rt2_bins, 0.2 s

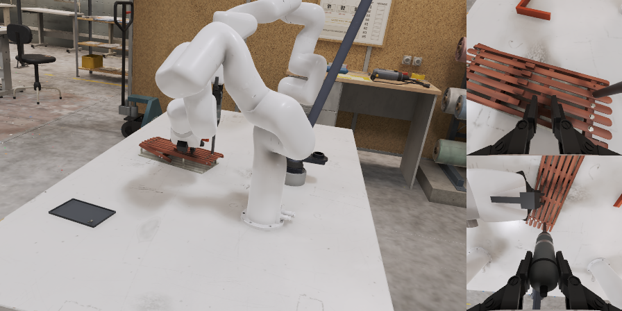R 299 -2 267, 0 2 -100, 10 -100 -2, 35. L 380 35 75, 6 -71 -70, -100 -7 -2, 20. Camera -16 1429 593, 15 -93 -35, -97 -20 10

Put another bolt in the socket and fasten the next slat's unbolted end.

0 128 128 126 128 128 128 198 128 128 128 128 128 128 198
